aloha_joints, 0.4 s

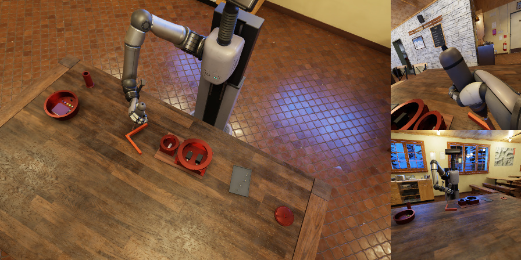R joints 138 29 -15 114 94 -62 -95, 482 -155 197, 7 90 -42, 99 -1 14, 0, tips 14 40 101, 17 47 104, 4 47 103, -10 46 101. Torso joints 740. Base. Camera 977 258 1168, -50 -17 -85, -47 88 10
[2.416, 0.508, -0.254, 1.994, 1.635, -1.086, -1.666, 0.00, 0.014, 0.040, 0.101, 0.017, 0.047, 0.104, 0.004, 0.047, 0.103, -0.010, 0.046, 0.101, 0.740, 0.000, 0.000, 0.000]

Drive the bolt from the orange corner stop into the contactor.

[2.343, 0.540, -0.190, 1.969, 1.820, -1.023, -1.778, 0.00, 0.017, 0.044, 0.100, 0.017, 0.040, 0.101, 0.004, 0.046, 0.103, -0.010, 0.046, 0.101, 0.740, 0.000, 0.000, 0.000]
